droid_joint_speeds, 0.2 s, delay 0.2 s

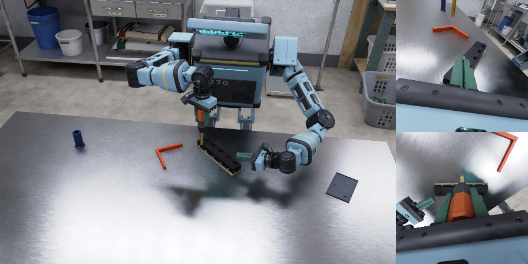R joints 127 25 -79 100 100 -103 108, 476 -85 256, -1 -1 -100, -52 -86 1, 33. L joints 76 36 -56 81 132 -75 93, 487 82 94, -33 -91 -23, -94 34 0, 2. Torso joints 375. Base. Camera 1673 74 1133, -78 -11 -61, -14 99 0

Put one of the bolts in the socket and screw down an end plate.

[0.02, -0.62, 0.00, -0.50, -0.11, 0.02, -0.31, 1.00, 0.00, 0.00, 0.00, 0.02, 0.00, 0.01, 0.01, 1.00, 0.000, 0.000, 0.000, 0.00]
